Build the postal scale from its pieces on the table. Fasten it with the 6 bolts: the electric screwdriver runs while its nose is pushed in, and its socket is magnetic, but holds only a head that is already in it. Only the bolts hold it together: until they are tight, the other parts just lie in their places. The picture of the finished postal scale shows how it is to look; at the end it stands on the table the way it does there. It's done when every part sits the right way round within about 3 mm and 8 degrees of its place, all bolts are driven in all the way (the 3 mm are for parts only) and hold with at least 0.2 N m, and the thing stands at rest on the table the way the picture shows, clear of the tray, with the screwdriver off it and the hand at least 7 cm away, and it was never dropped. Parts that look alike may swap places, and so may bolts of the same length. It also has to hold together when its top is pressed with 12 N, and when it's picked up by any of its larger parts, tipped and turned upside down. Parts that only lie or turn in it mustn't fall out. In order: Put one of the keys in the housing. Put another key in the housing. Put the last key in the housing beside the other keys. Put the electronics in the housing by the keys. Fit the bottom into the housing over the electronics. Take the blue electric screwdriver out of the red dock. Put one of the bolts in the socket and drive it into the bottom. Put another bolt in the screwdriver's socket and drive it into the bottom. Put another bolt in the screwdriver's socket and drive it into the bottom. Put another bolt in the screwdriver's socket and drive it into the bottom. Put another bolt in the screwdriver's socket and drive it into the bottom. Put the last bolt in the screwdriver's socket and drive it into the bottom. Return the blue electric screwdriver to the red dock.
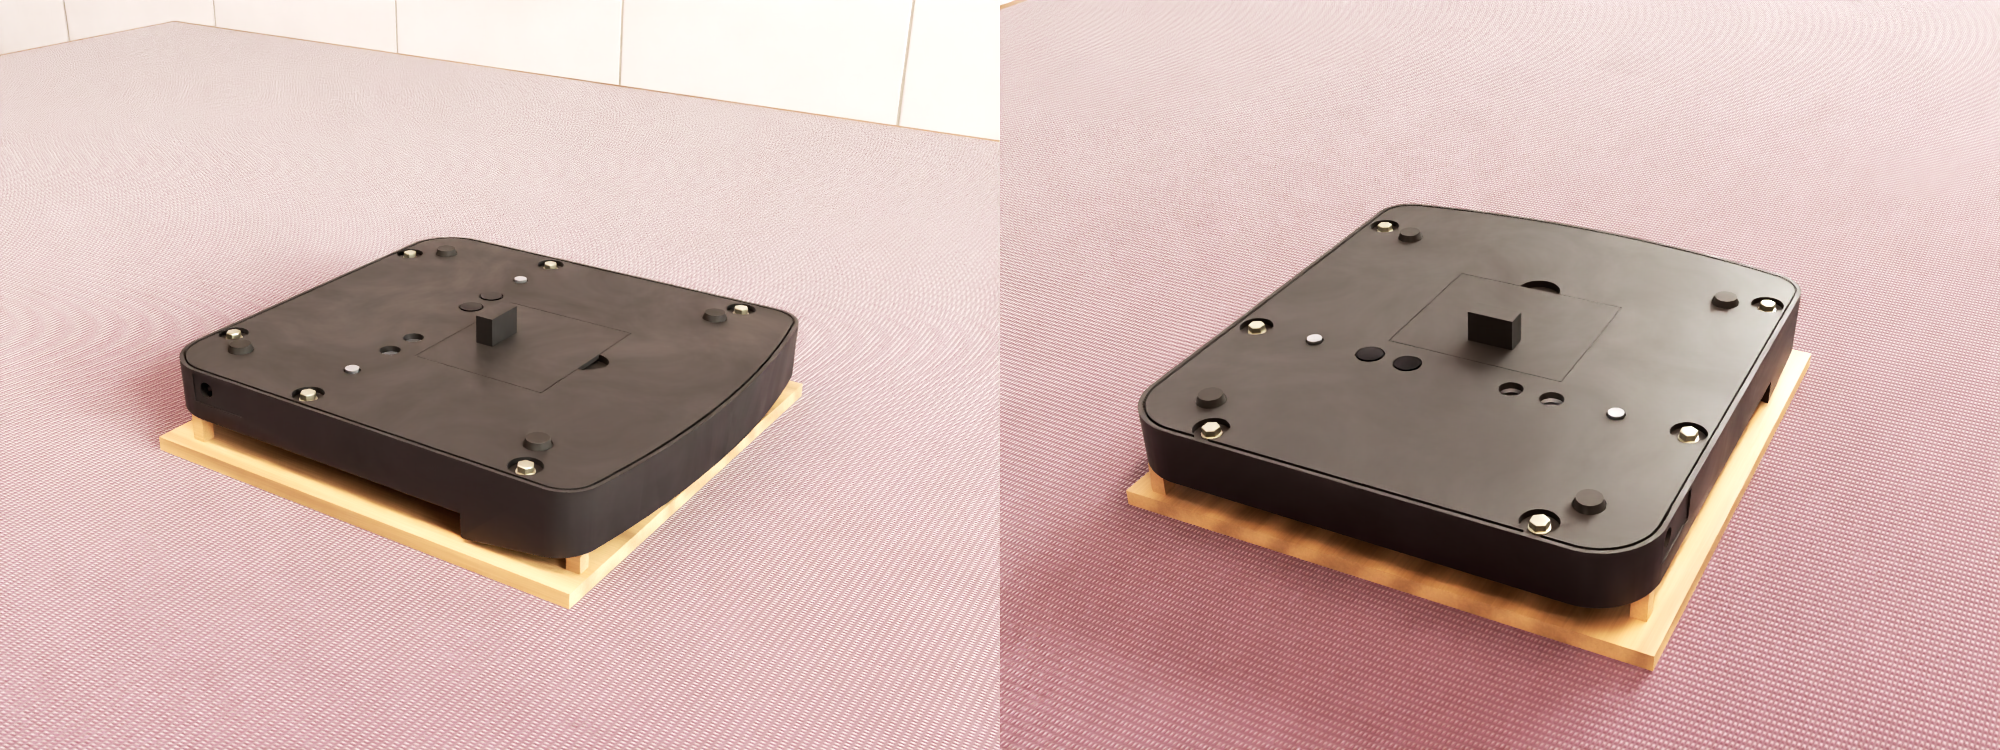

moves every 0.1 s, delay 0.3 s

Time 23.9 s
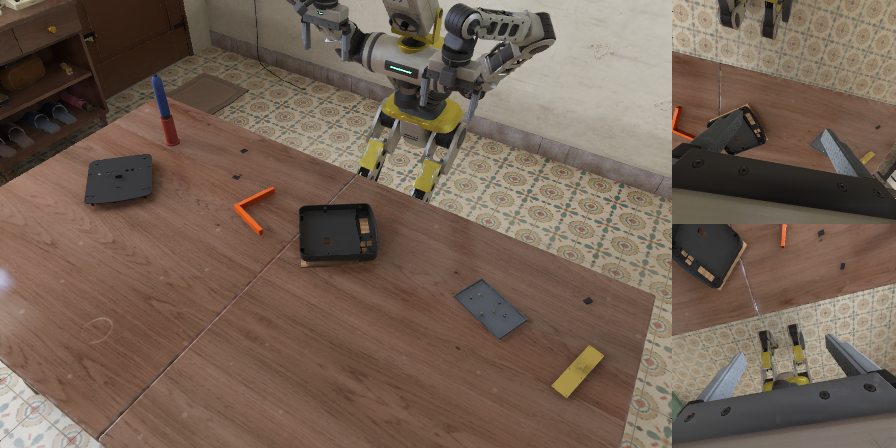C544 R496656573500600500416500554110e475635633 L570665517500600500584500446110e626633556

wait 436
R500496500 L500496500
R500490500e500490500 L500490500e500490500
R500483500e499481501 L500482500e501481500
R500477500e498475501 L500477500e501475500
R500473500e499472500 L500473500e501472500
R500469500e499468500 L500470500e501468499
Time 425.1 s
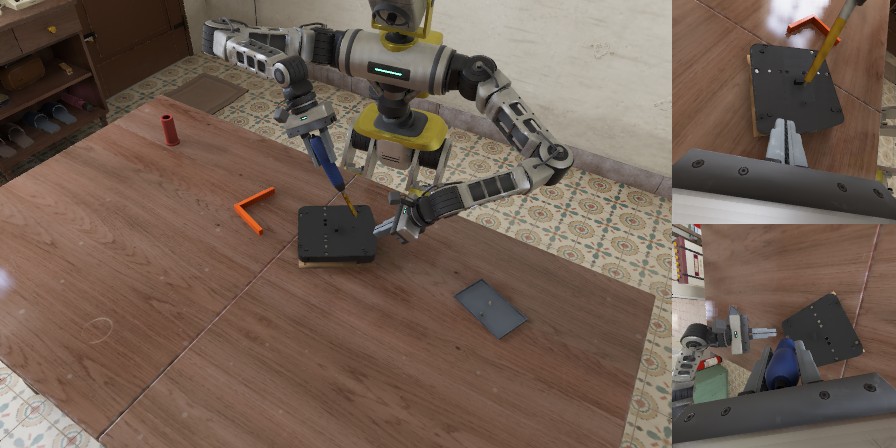C544 R500680483534585460411543516030e432639558 L535724468442577526514479597005e631678487

R517502485501495510500 L536507478509471482500
R517503484501495509500 L535508478508470482500
R517506483502495509500 L535509478507469482500
R517507483503494510500 L535509479506469483500
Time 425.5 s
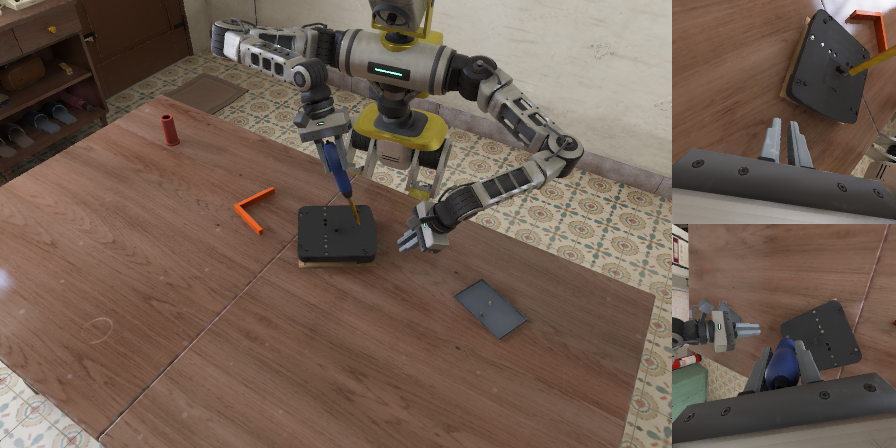C544 R506681477525590464405531511030e442635546 L548727459455587518473467590011e634673488

R518507484503494510500 L536510479506470483500
R518507485502495509500 L536510480504469484500
R516507486502495508500 L534510481502468485500e501494499
R515506488502495507500e530498486 L533510481500468486500
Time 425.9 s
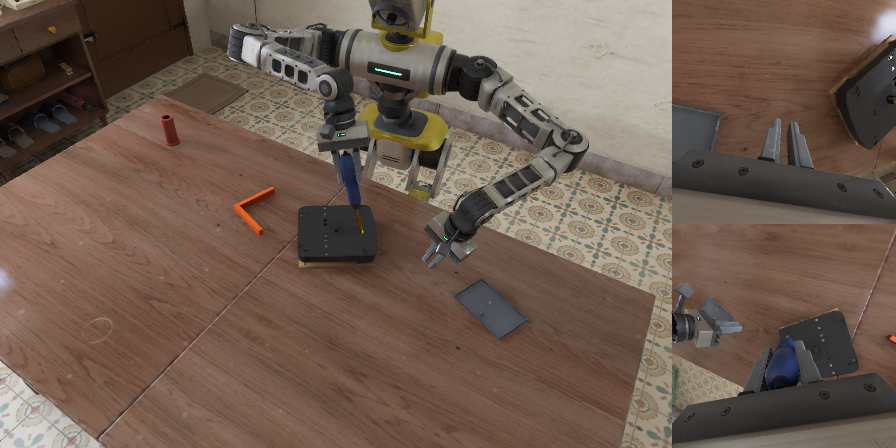C544 R514684470514594470401516504030e456634535 L564731450472595511428472563011e635671488

R512504490502496506500 L532510482498470487500
R509502492501498504500 L528511486497474489500
R505504496501499502500 L519511491498483492500
R502503499 L509507495498491496500
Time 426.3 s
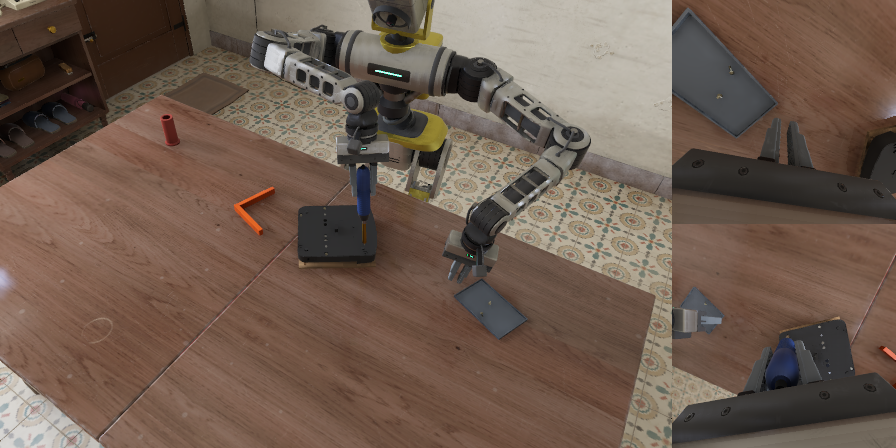C544 R521687464504596474400504497030e469633529 L579735441490599504403490520011e636669488

R500501500 L502503499499496498500
hold
hold
hold
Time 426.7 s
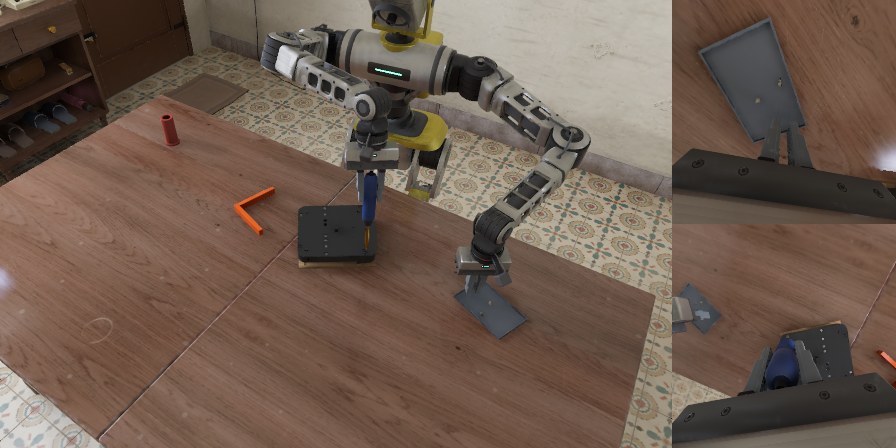C544 R523689462502597475400501495030e471634528 L586739438500600500400500498011e636669488

hold
L500500500
hold
hold
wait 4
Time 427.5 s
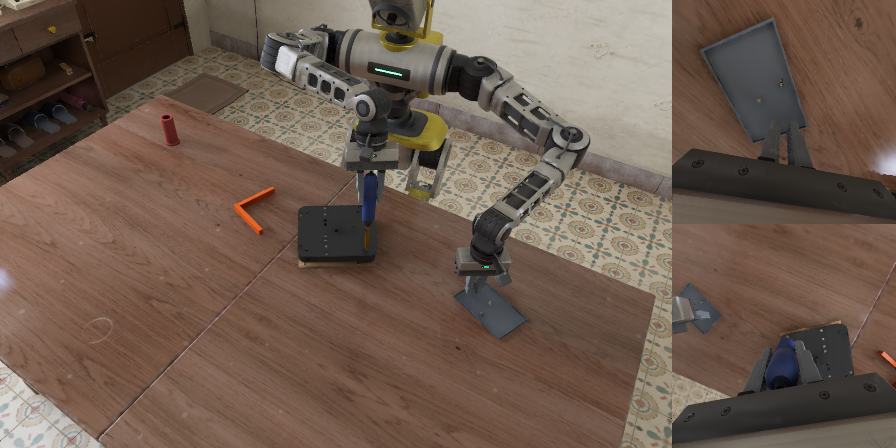C544 R523689462502597475400501495030e471634528 L586739438500600500400500497011e635669488

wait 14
R500499500500500501500
hold
hold
hold
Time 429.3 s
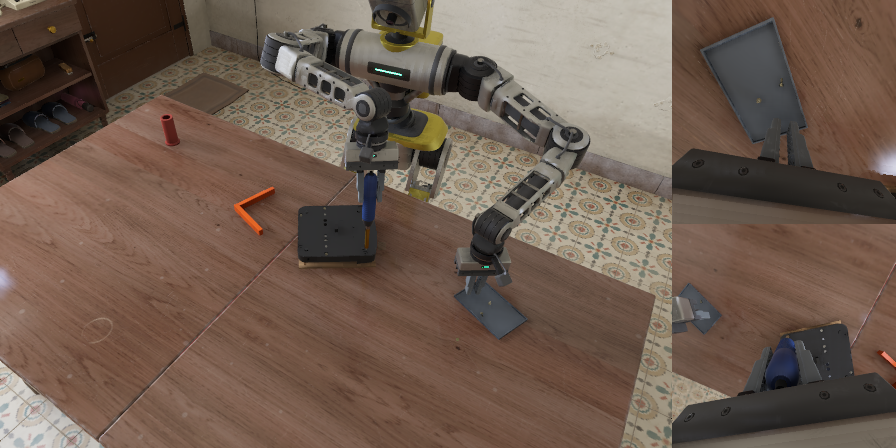C544 R522689462501597475400500495030e471634528 L586739438500600500400500497011e635669488

hold
hold
hold
hold
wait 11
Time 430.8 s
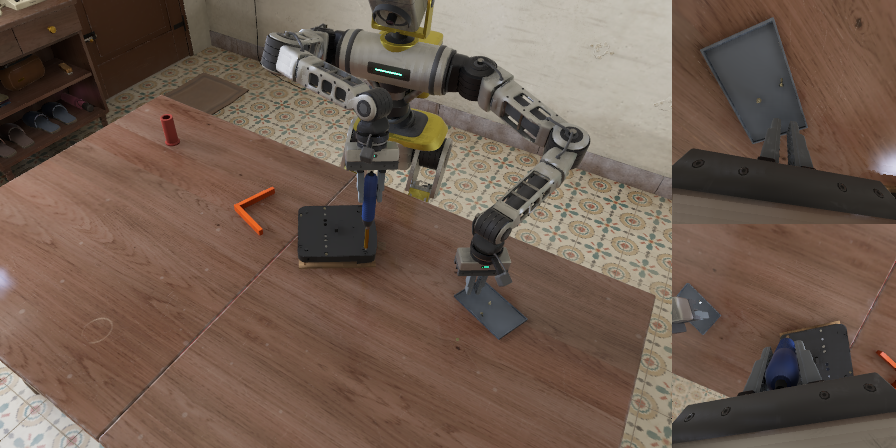C544 R523689462501597475400500495030e472634528 L586739438500600500400500497011e635669488

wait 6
R500500501
R500503503
R499506505
R499506504
R499505501
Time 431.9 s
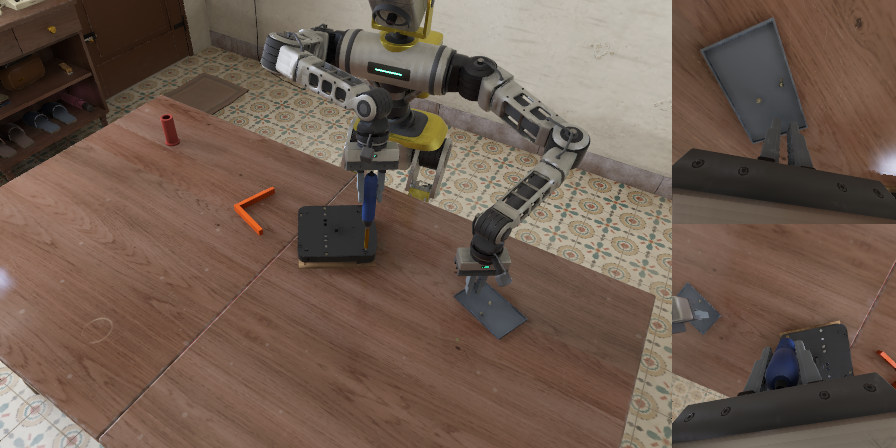C544 R523690463501597475400500495030e471634528 L586739438500600500400500497011e635669488

R500504500
R500504500
R500503501
R499504500
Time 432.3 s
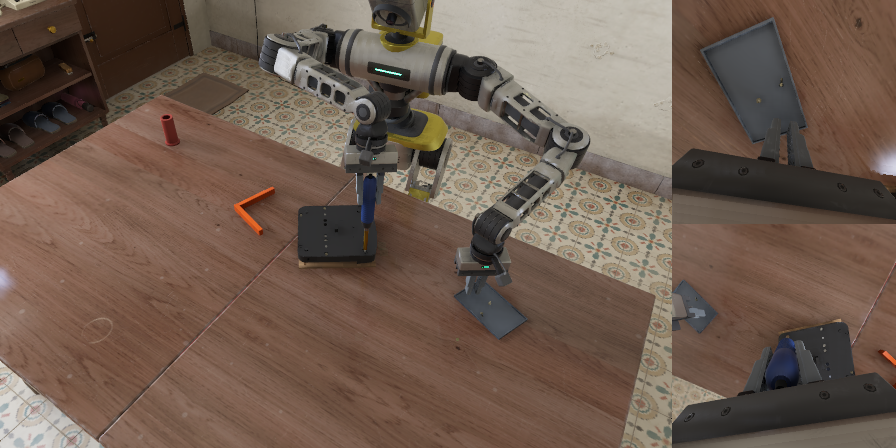C544 R522693464501597475400500495030e470635528 L586739438500600500400500497011e635669488

R500504500
R500504500
R501506500
R500507500
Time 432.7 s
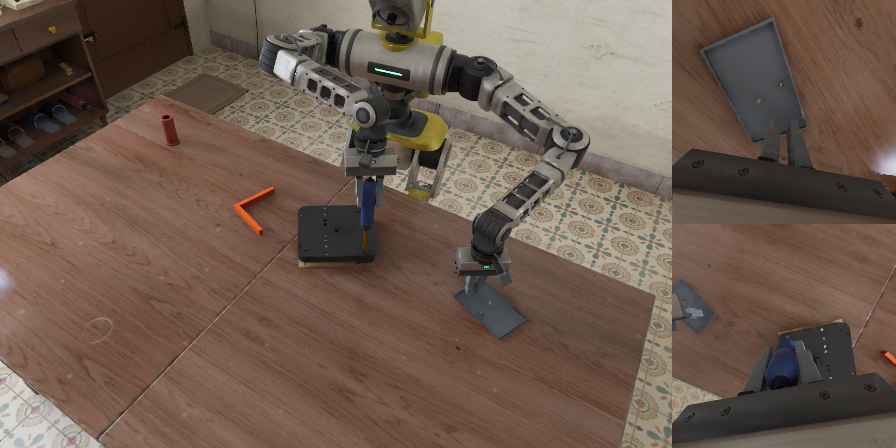C544 R522694464501597475400500495030e470636528 L586739438500600500400500497011e635669488

R500506500
R500506500
hold
R501506500
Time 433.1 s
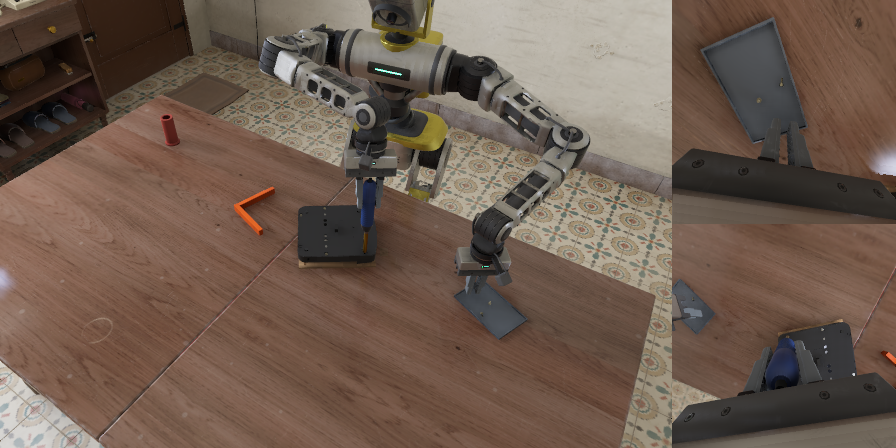C544 R522695464501597475400500495030e470637528 L586739438500600500400500497011e635669488

R501507500
hold
R500508500
hold
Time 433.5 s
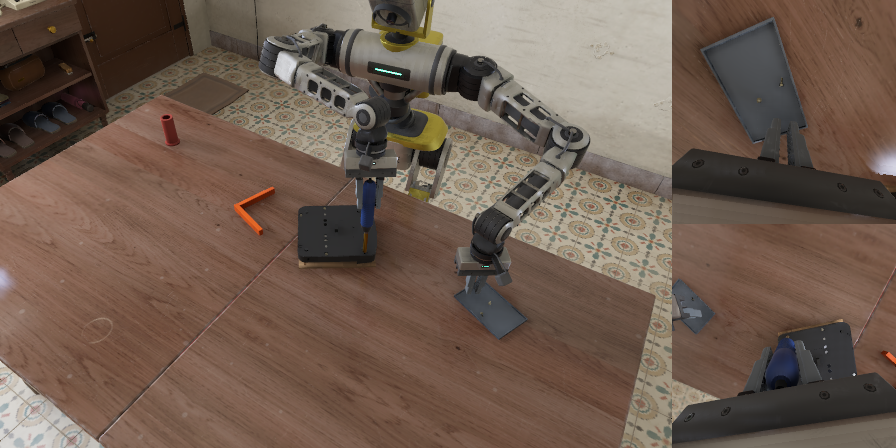C544 R522695464501597475400499495030e470637527 L586739438500600500400500497011e635669488

L500500499
hold
hold
hold
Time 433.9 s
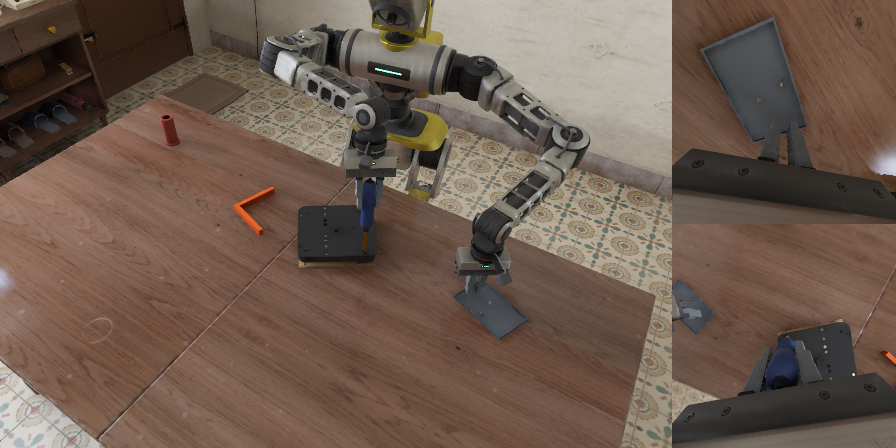C544 R522695464501597475400500495030e470637527 L586739438500600500400500497011e635669488

hold
R500507500
R501502500
R501498501
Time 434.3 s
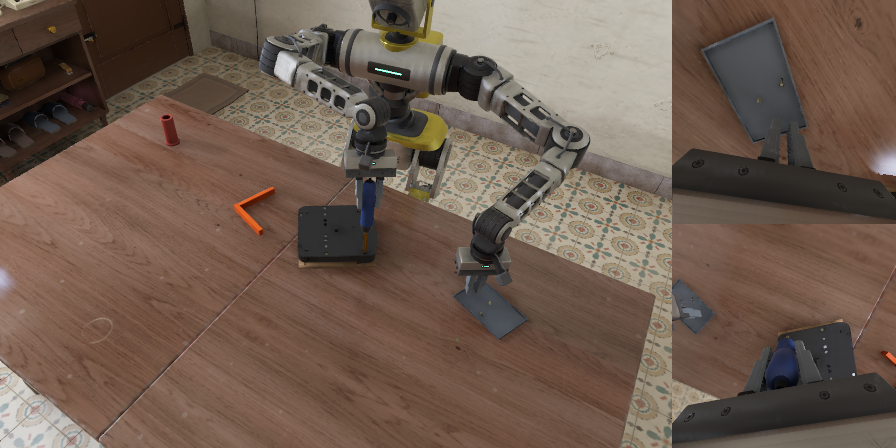C544 R522695464501597475400500495030e470637527 L586739438500600500400500497011e635669488

R501495501
R499495501
R499495500
hold
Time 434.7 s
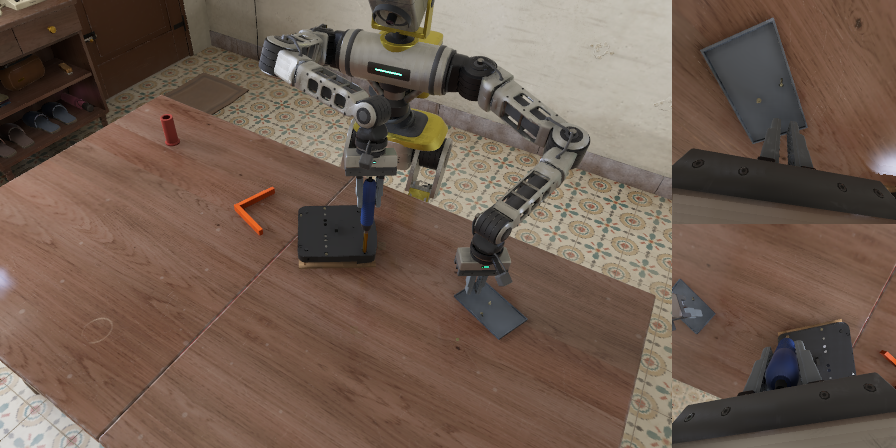C544 R522694464501597475400500495030e470636528 L586739437500600500400500497011e635669488

hold
hold
hold
hold
hold
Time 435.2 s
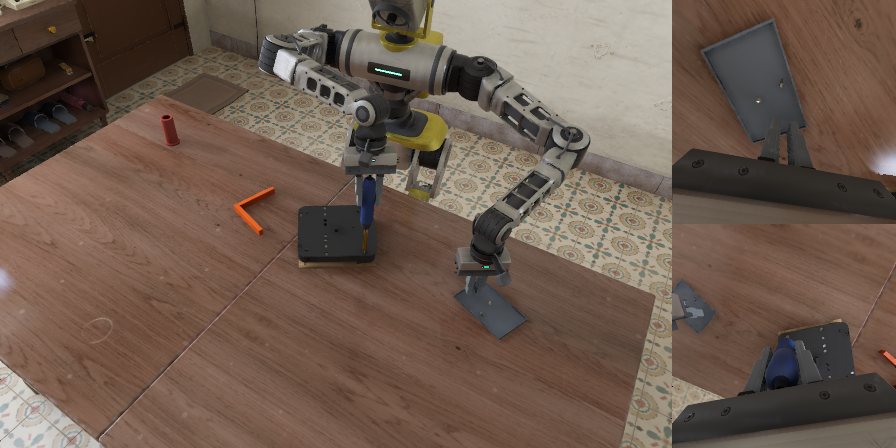C544 R522693464501597475400500495030e470636528 L586739437500600500400500497011e635669488

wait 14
R501501500
R502503500
R502504500
R501504500
R500504500
R500503500
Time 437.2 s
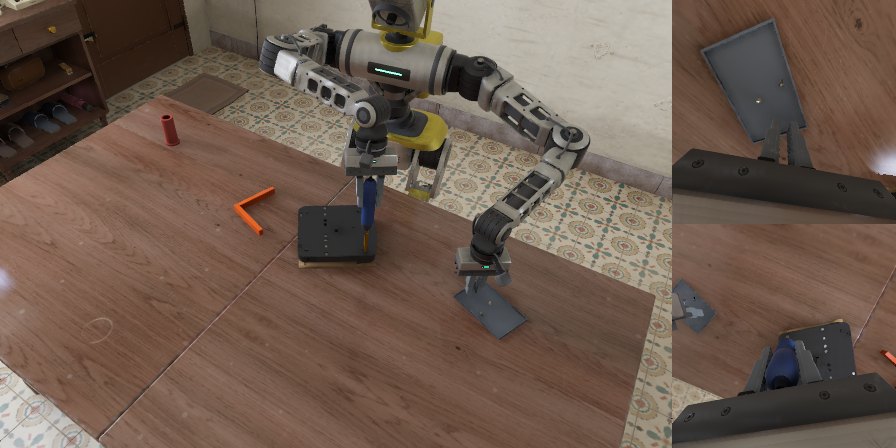C544 R523694464501597475400500495030e470636527 L586739437500600500400500497011e635669488

R500503500
hold
R499504500
hold
hold
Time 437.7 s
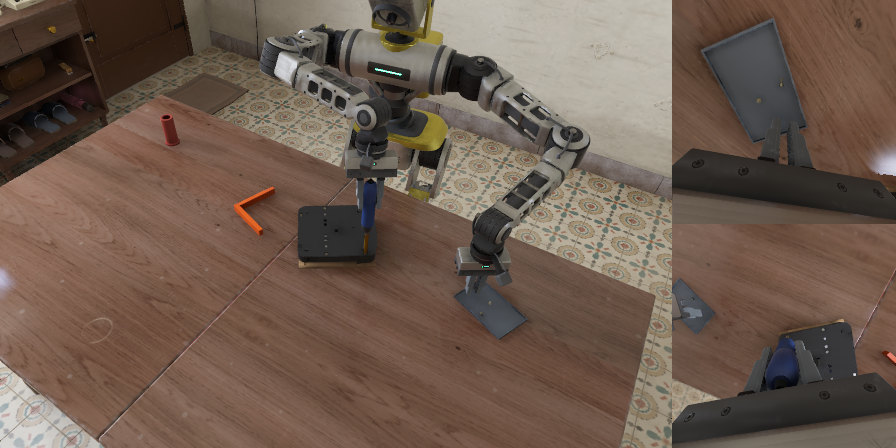C544 R523696464501597475400500495030e470637527 L586739438500600500400500497011e635669488

R500504500
hold
hold
R500504500
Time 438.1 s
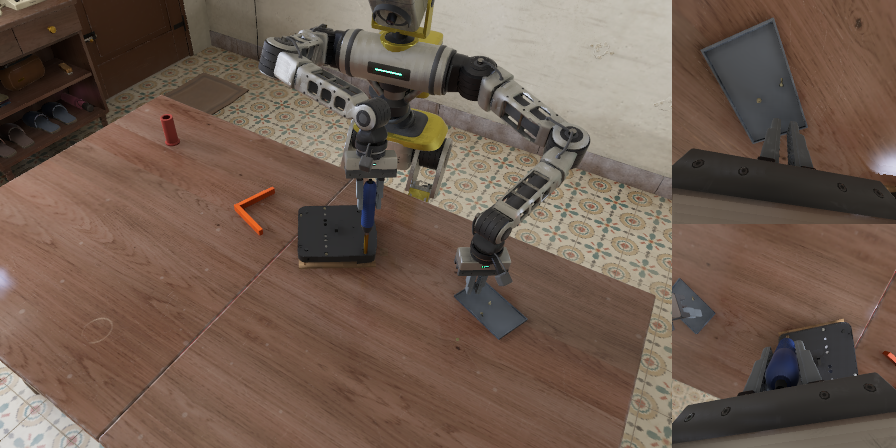C544 R522696464501597475400500495030e470637527 L586739438500600500400500497011e635669488

hold
hold
hold
hold
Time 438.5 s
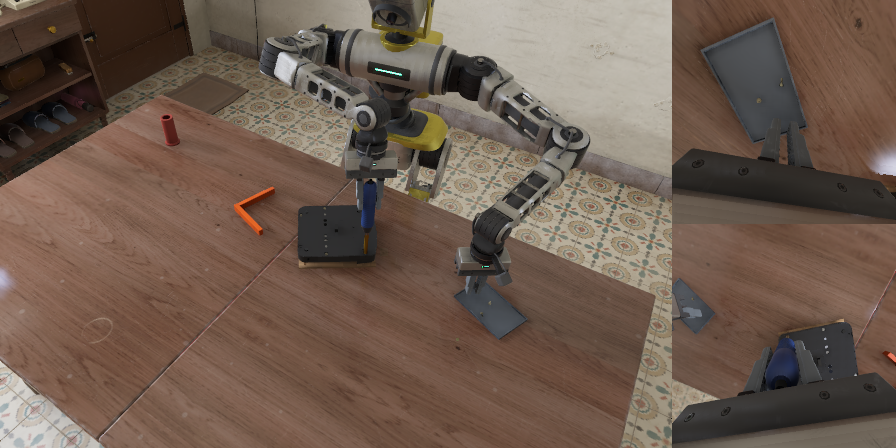C544 R523696464501597475400500495030e470637527 L586739438500600500400500497011e635669488

hold
L500500500500500500505
L502498497500503500500
L504495492500507500500
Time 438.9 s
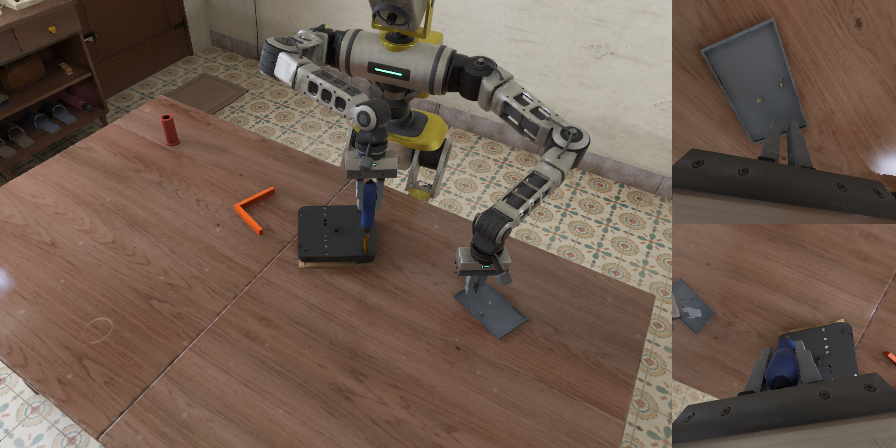C544 R523696464501597475400500495030e470637527 L586739438500600500400500497011e635669488

L507495485500515500500
L510498478500523500500
L510502478500522500500
L507506484500516500503
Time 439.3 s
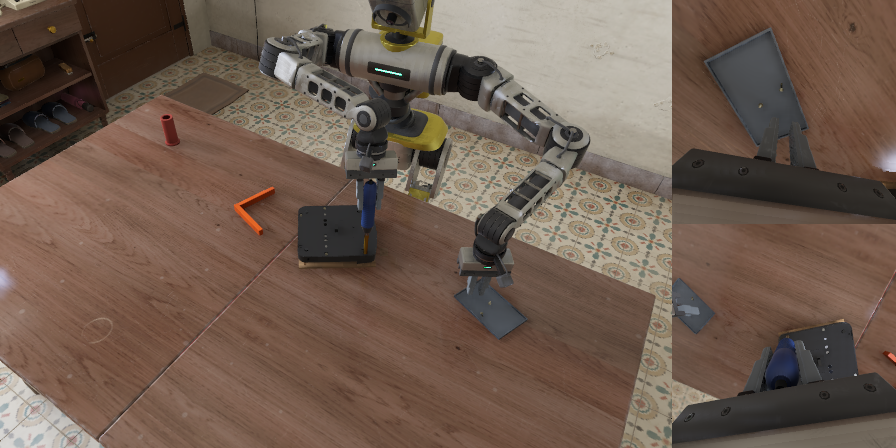C544 R523696464501597475400500495030e470637527 L588737433500600500401500514016e635669487

L503506492500509500500
L502503497500503500495
hold
L500500500
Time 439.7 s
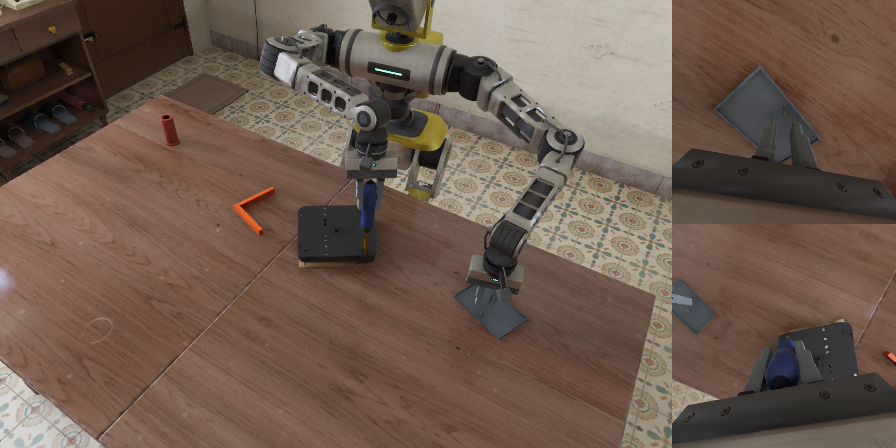C544 R523696464501597475400500495030e470637527 L591739427500600501406500534019e631670485

hold
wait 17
L499501500500498500503
L498504500500490500500
L498508501500481500494
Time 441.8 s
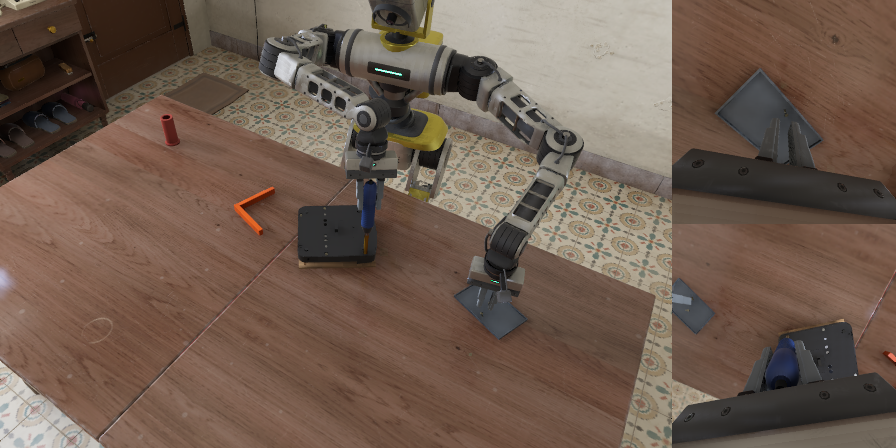C544 R523696464501597475400500495030e470637527 L591739427500600500406500534014e631670485

L498510501500481500500
L499510500500485500500
L500510500500491500500
L500508499500496500496
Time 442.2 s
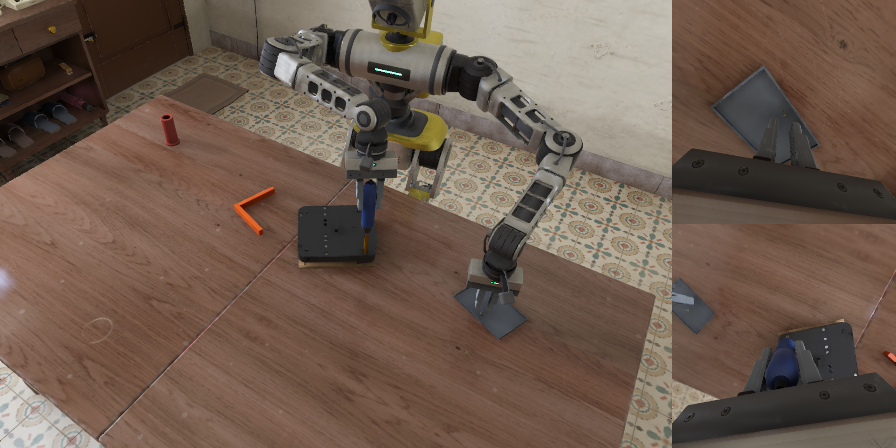C544 R523696464501597475400500495030e470637527 L590741427500600500401500516011e630671485

L500504499
L500503500500500500497
hold
hold
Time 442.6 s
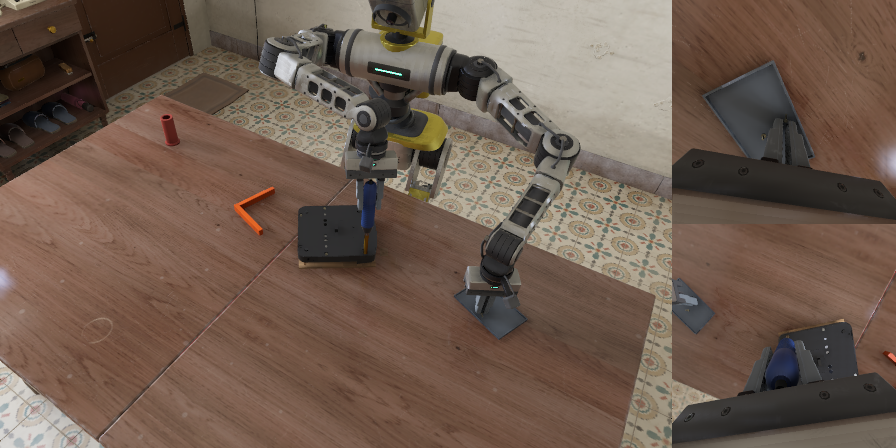C544 R523696464501597475400500495030e470637527 L590744427500600500400500504006e630672485

L501503500500501500506
hold
L502501501
L505499502
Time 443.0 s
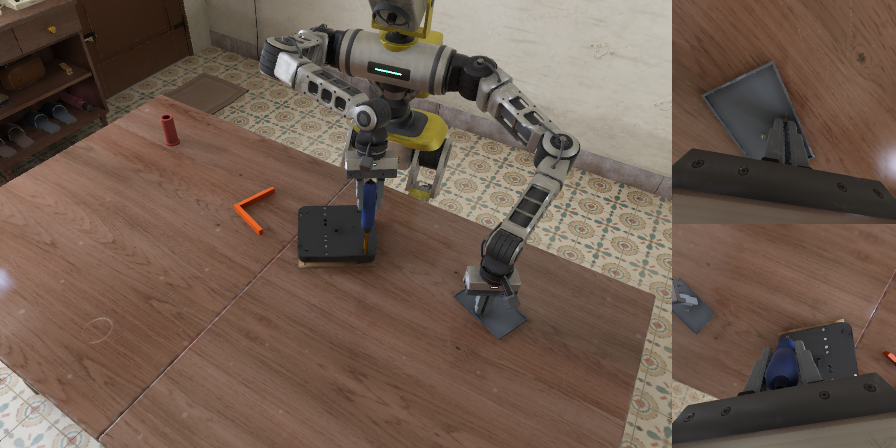C544 R523696464501597475400500495030e470637527 L590744427499600500400499505005e630672485

L508499504
L509500504
L507503503
L503504501
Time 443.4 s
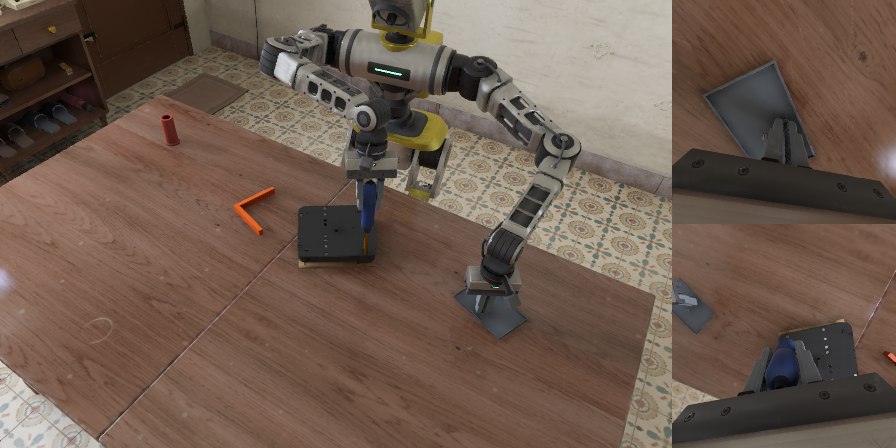C544 R523696464501597475400500495030e470637527 L591744428500600500400500505005e632672486

hold
L501504500501500499514
L501504500501500499506
hold
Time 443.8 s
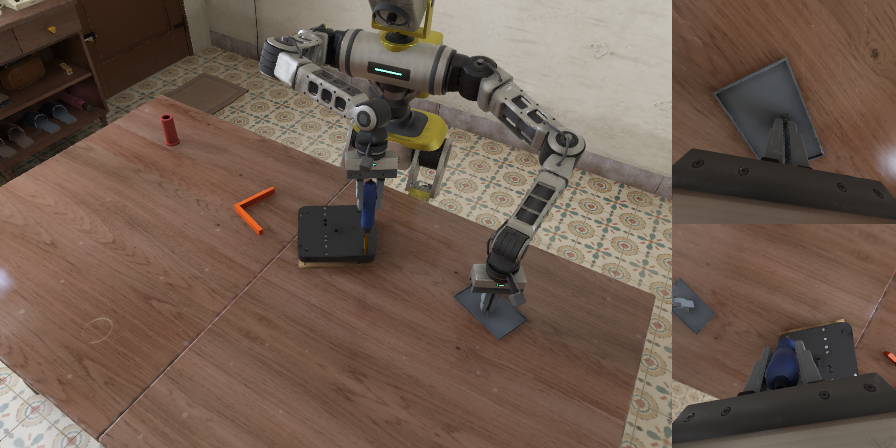C544 R523696464501597475400500495030e470637527 L593744429499600499400499505005e633672487

hold
hold
hold
hold
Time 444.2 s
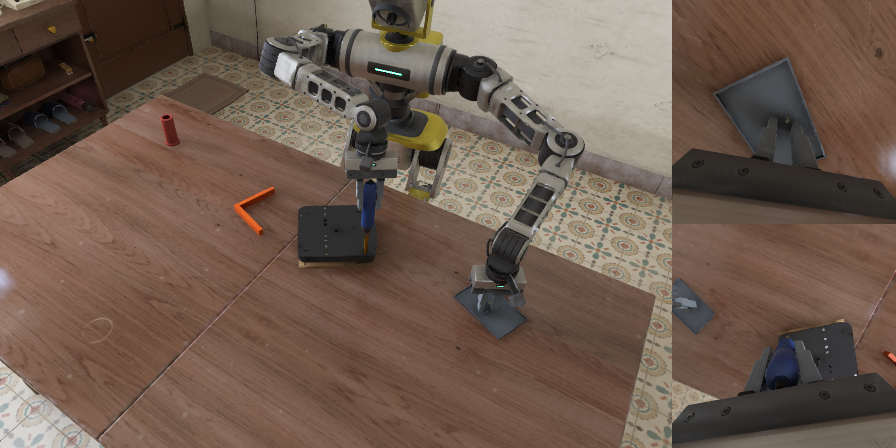C544 R523696464501597475400500495030e470637527 L594745429500600500400500505019e633672487

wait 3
L500500500
L500494500500502500500
L500488500500507500500
L499490499500519501500
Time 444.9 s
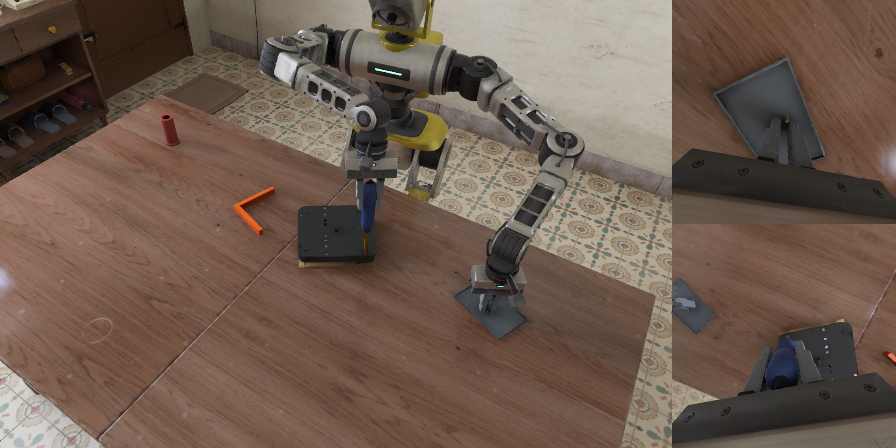C544 R523696464501597475400500495030e470637527 L594745429500600500400500505012e633672487

L499495499500531500500
L500498498500537500500
L500499497500539500500
L501500497500539500500
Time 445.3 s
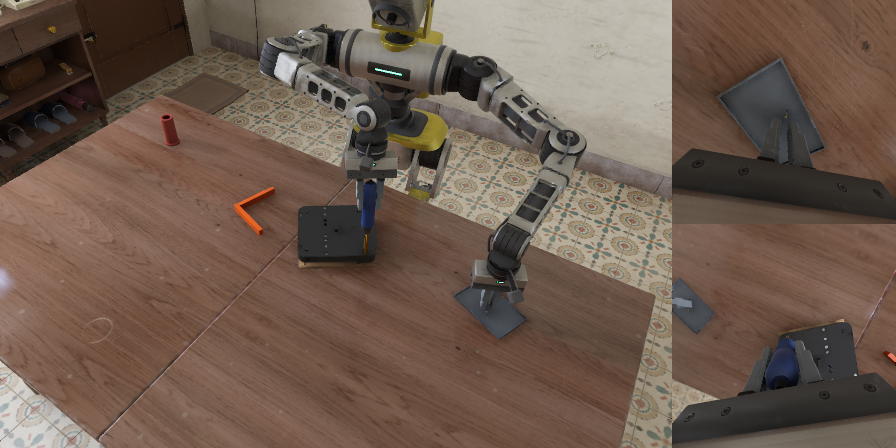C544 R523696464501597475400500495030e470637527 L594742429499600500403499525011e634671487

L500499498500539500500
L500499498500539500500
L500499498500539500503
L500500498500539500500
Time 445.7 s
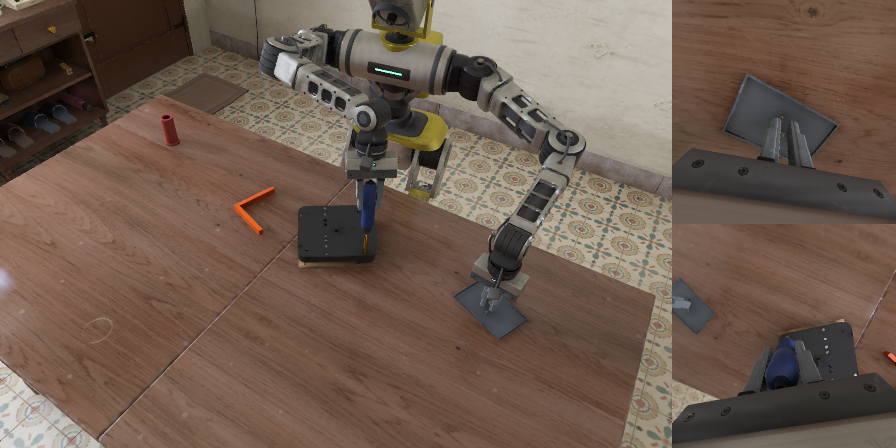C544 R523696464501597475400500495030e470637527 L594741428500600500439500579011e633671486

L499499497500539500500
L499499497500538500500
L500499497500538500503
L500500498500539500496
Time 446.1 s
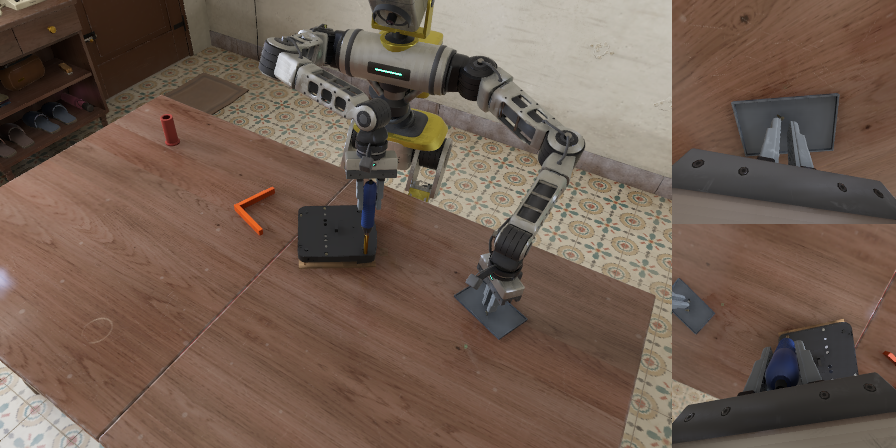C544 R523696464501597475400500495030e470637527 L594741427500600500486500599011e632671486

L500500498500539500500e497496498
L500500498500539500500
L499499497500539500500
L499500498500539500500
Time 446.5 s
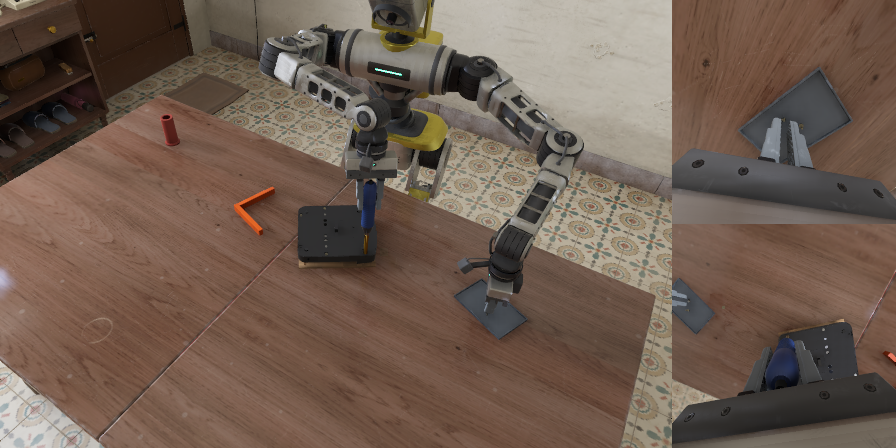C544 R523696464501597475400500495030e470637527 L593740426500600500543500590010e631670485

L500499498500539500500
L500499498500538500500
L499499497500537500500
L499500498500531500500
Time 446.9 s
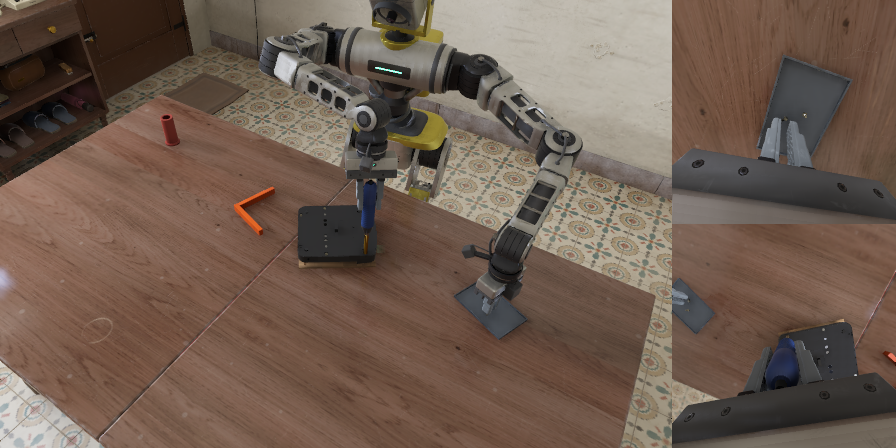C544 R523696464501597475400500495030e470637527 L593740425500600500586500551010e630670485

L500500498500523500500
L501500499500513500500
hold
hold
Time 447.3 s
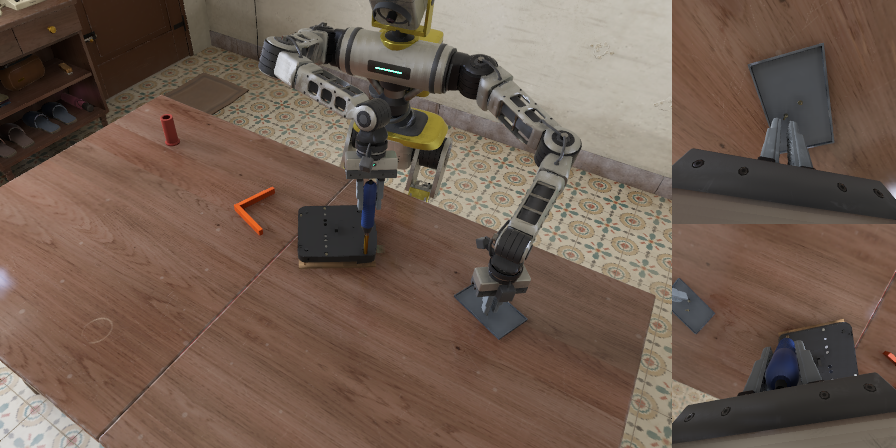C544 R523696464501597475400500495030e470637527 L593739424500600500600500503010e629670484

hold
hold
hold
hold
hold
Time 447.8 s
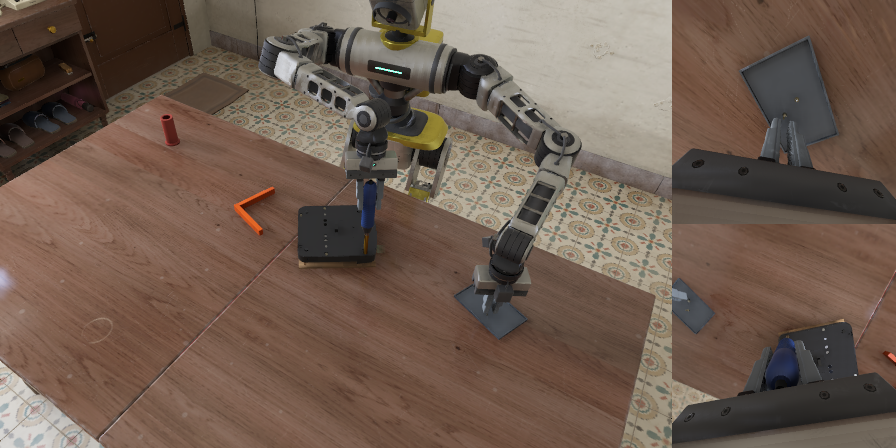C544 R523696464501597475400500495030e470637527 L593739424500600500600500495010e630670485

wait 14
L499504498
L499509497
L498511497
L498510498
L499509499
L500508500
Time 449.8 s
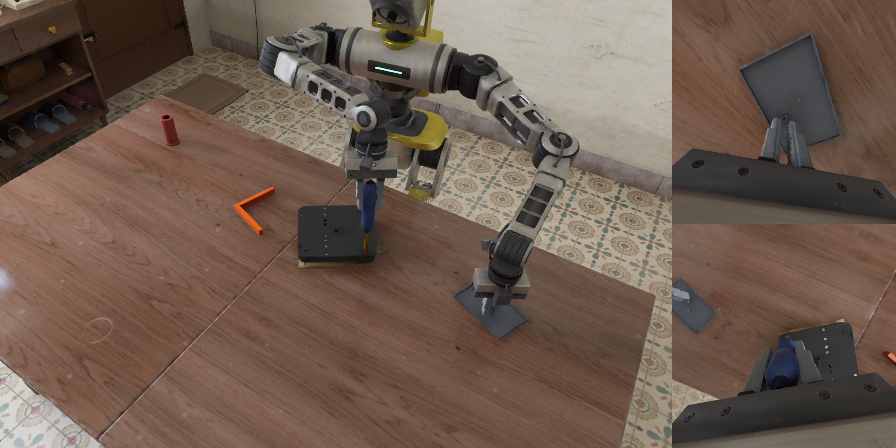C544 R523696464501597475400500495030e470637527 L593743423500600500600500495010e628671484

L500505500
L500502500500500500490
hold
hold
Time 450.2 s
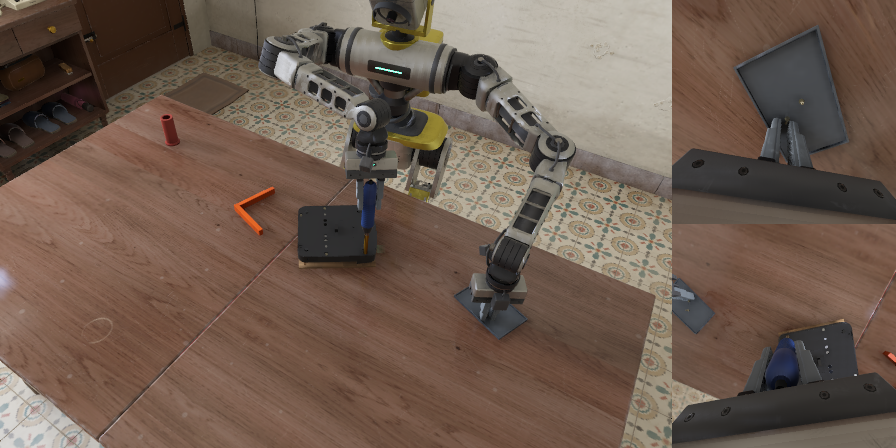C544 R523696464501597475400500495030e470637527 L593745423500600500600500495010e627673484

hold
hold
hold
hold
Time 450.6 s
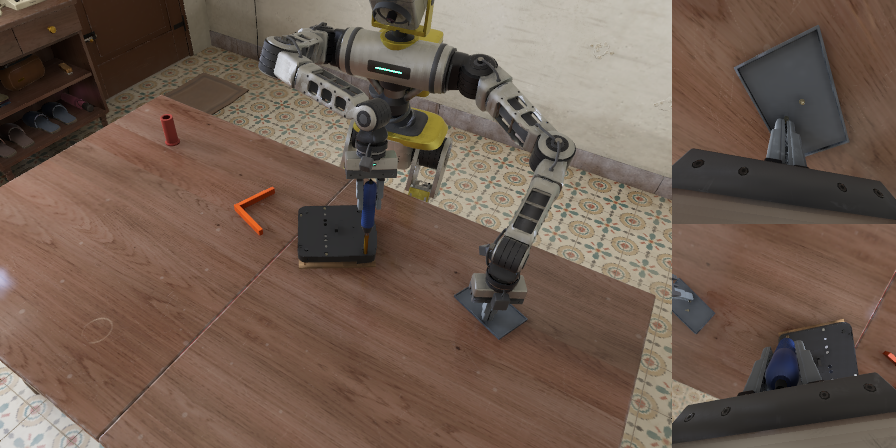C544 R523696464501597475400500495030e470637527 L593745423500600500600500495001e627673484

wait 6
L500501500
R500505499 L500493500
L498484501500498500500
R500505500 L489477510501493504500
R500506500 L478475522503488508500
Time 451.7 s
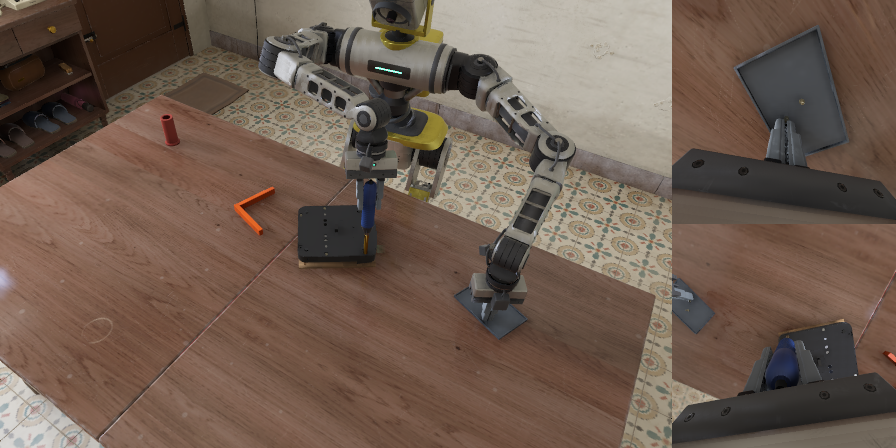C544 R523696464501597475400500495030e470637527 L592743423500600500600500496002e627672484

L470478531504484511500
R500505500 L465483536506481512500
L464486538508480513500
L464486537509480513500
